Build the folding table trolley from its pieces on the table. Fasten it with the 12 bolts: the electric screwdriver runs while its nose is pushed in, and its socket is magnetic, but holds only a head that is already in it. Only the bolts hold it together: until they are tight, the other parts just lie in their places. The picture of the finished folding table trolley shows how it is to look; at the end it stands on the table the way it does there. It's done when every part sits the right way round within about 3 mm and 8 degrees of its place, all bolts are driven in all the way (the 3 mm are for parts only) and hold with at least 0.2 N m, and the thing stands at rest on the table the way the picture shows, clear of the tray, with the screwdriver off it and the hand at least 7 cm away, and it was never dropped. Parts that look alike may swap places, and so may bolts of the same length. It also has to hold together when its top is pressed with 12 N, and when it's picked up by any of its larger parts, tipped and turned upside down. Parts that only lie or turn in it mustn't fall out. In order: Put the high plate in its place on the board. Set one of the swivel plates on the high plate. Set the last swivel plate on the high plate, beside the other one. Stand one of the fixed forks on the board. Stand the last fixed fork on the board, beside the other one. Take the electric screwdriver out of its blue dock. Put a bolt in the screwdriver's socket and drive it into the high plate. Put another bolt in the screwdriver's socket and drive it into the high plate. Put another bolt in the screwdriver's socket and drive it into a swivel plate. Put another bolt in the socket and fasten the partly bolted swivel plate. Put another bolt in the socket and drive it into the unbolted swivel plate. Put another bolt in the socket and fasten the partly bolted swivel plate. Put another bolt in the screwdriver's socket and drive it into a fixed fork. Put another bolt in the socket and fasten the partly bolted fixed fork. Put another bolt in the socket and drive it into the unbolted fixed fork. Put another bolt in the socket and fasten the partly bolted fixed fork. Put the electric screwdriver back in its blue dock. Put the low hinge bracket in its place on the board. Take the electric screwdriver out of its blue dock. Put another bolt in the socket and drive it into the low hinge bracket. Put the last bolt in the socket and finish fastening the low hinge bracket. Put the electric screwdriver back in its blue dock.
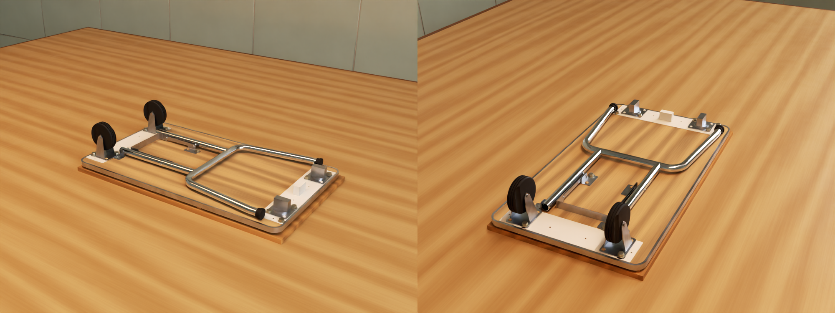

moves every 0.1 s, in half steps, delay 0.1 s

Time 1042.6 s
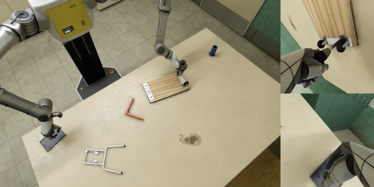C561 R351768327512599505459510409000t518539622i519562623m507547580r489543571e309645358 L569749447590528533484449585000t525418620i526418598m506450585r488462575e524656512

hold
hold
hold
hold
hold
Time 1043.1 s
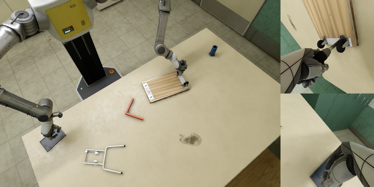C561 R351768327512599505459510409000t518539622i519562623m507547580r489543571e310645358 L569749447590528533484450585000t525418620i526418598m506450585r488462575e523657512

hold
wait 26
R501510503 L499500502
R502530504498500499500 L499494502501500503500
R503542502 L500494496506500506500
R500542500 L504494483515500507500
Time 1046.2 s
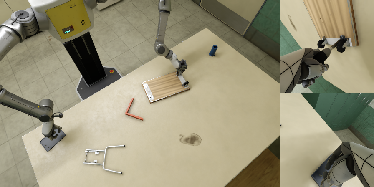C561 R352771328512599505459510409000t518539622i519562623m507547580r489543571e311647357 L569748447590529533485449585000t525418620i526418598m506450585r488462575e524656513

R499536502 L507494474525500509500
R497528501 L509496468531500510500
R499518502 L510498466531500510500e490502437
R499506502e511508498 L510500466532500513500
Rt501504500i500498501 L509502470531500515500e485508434
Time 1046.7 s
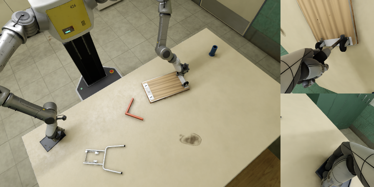C561 R352780327513599505459510409000t518539622i519561623m507547580r489543571e313655356 L572748440588528540490430571000t525418620i526418598m506450585r488462575e522654501

Rt501505500i500497501 L510504473527500510500
Rt501505500i500496501 L505502482519500507500
R498494503t501504500i500497501 L499494494508500505500
R498500503t500502499i500499500e514502497 L498490499
Rt500504499i500497499m500500498r500500498 L500484500
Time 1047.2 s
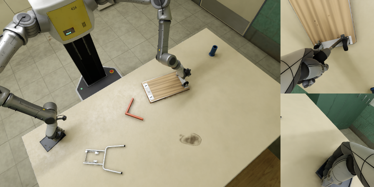C561 R352780327513599505459510409000t519544623i520558624m507547580r489543571e313655357 L574749434585526545496416555000t525417620i526418598m506450585r488462575e519655489

Ri500497499m500500497r500500497 L500486500
Rm500500496r500500497 L498492499
Rm500500497r500500497
Rm500500497r500501497
hold
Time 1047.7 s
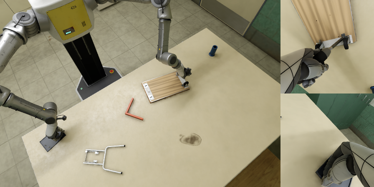C561 R352780327513599505459509409000t519545623i520557623m507547576r489543568e314654356 L574747434585526545497416555000t525418620i526418598m506450585r488462575e519653489

hold
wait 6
Rt500504498
hold
hold
hold
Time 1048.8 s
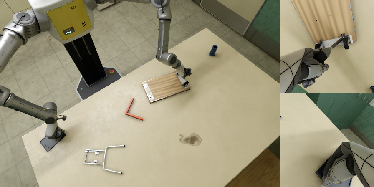C561 R352780327513599505459509409000t519545623i520557623m507547574r489544566e314654356 L574748434585526545497416555000t525418620i526418598m506450585r488462575e519653489

hold
hold
hold
hold
Ri500499499
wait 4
Ri500498500
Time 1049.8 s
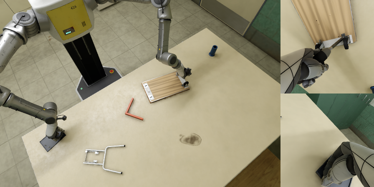C561 R352780327513599505459510409000t519545622i520557623m507547574r489544566e314654356 L574748434585526545497416555000t525418620i526418598m506450585r488462575e519653489

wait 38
Rt500504498
Rt500504498
Rt500504498
Rt500504498
Rt500504498
Rt500504498i500499500
Rt500504498
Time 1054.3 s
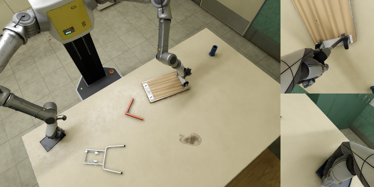C561 R352780327513599505459510409000t519545622i520557623m507547574r489544566e314654356 L574748434585526545497416555000t525418620i526418598m506450585r488462575e519653489

Rt500504498
Rt500504499
Rt500504499
Rt500504498
Rt500504498
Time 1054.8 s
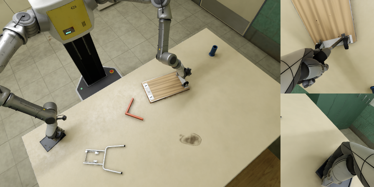C561 R352780327513599505459510409000t519545623i520557623m507547574r489544566e314654356 L574748434585526545497416555000t525418620i526418598m506450585r488462575e519653489

Rt500504498
Rt500504498
Rt500504498
Rt500504498
Rt500504498
Rt500504498
Rt500504498
Rt500504498
Rt500504499
hold
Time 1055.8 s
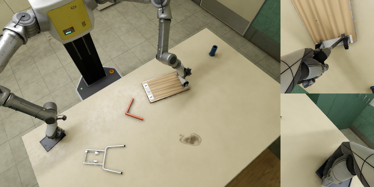C561 R352780327513599505459510409000t519545622i520557623m507547574r489544566e314654356 L574748434585526545497416555000t525418620i526418598m506450585r488462575e519653489

Rt500504498
Rt500504498
Rt500504498
Rt500504498
Rt500504498
Rt500504498
R499492502t500504498 L498488499
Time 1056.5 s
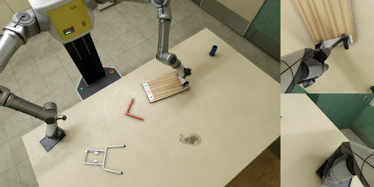C561 R352780327513599505459510409000t519545622i520557623m507547574r489544566e314654356 L574748434585526545497416555000t525418620i526418598m506450585r488462575e519653489

R501470503t500504498 L498470492499500502500
R511452509499510502500t500504498 L487456482491498506500
R532450525498534503500t500503499 L460458474475494520500
R556458538500556504500t500503499 L436470471465492530500
R580468546501564506500t500503499i501497499 L425488473462490533500
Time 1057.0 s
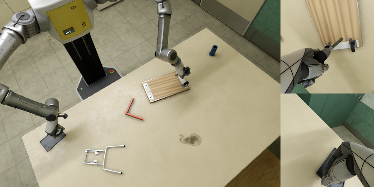C561 R357771331512599502444508418000t519546622i519558624m507547574r489544566e315650356 L568740429581539543503423564000t525418620i526418598m506450585r488462575e520648492

R589478550503566507500t500503499e602524492 L418502476462490533500e506492532
R593486552504566505500t499503499 L413512480465492532500
R591490554504564505500t499503499 L409516482466492531500
R587494558504562505500t500503499 L411518483467492529500
R584496558505560503500t500503499 L413522484467492529500
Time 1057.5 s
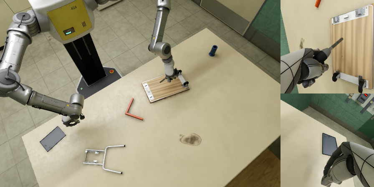C561 R380767344507600498406506465000t519546622i520557624m507547574r489544566e339656355 L544744422562572530515451586000t525418620i526418598m506450585r488462575e522647502

R583498556506558502500t500503499 L413526484467492529500
R584498554504558500500t500503499 L414526486468494527500e505542525
R586500555504558500500t500503499 L413526484468494527500
R586500555504558500500t500502498i500497498 L411530483468494527500
R582502554504558500500t500502498 L411534483469494526500
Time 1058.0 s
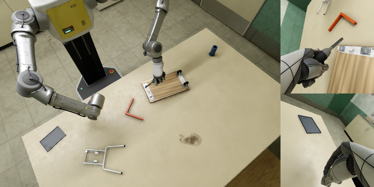C561 R403766359503600499402503520000t519546622i520557624m507547574r489544566e359667359 L521751416540591510517482597000t525418620i526418598m506450585r488462575e523656511

R582496550504556498500t500502499 L412530482469494526500
R582498550504556498500 L415530481469494526500e492588521
R583498548504556498500 L416528482471494524500
R582496550505554496500t500503499 L419526482474496522500
R576492548505550496500t500503499 L428522483475496520500
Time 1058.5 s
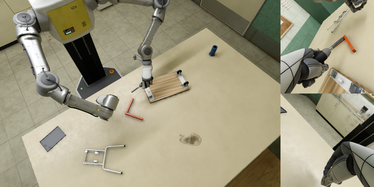C561 R427766373503600501426501568000t519545622i520557624m507547574r489544566e372679366 L498760410519597487512511599000t525418620i526418598m506450585r488462575e522678518

R566492542503546495500t500503499 L435524480479496518500
R557486534502540497500t499503499 L443520478485496512500
R545482526502530497500t499503499 L452514479491498506500
R535482523500520496500t499503499 L460510481
R525480516499510497500t499503499 L468506487
